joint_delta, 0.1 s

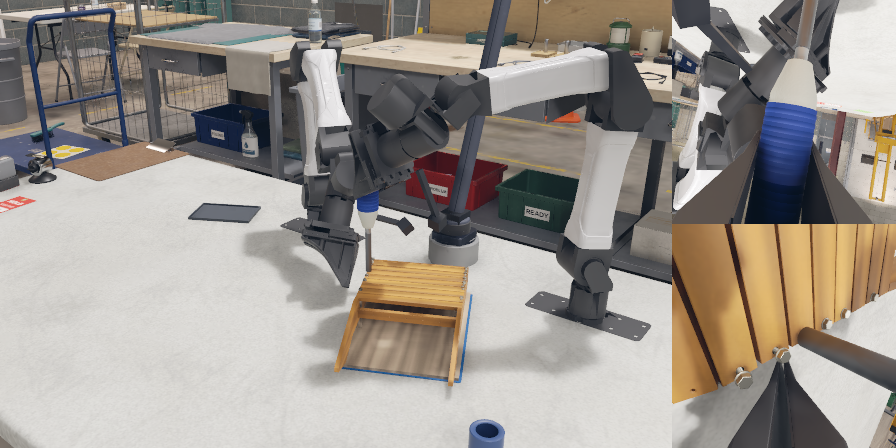R joints 52 -15 148 12 110 106, 275 -56 41, 60 21 -77, 66 42 63, 3. L joints 42 -6 104 38 42 -37, 260 -22 214, -15 -86 -49, 99 -16 -2, 37. Camera 1151 657 618, -71 -59 -38, -64 77 -2

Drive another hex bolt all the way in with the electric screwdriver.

L500501500500500500490
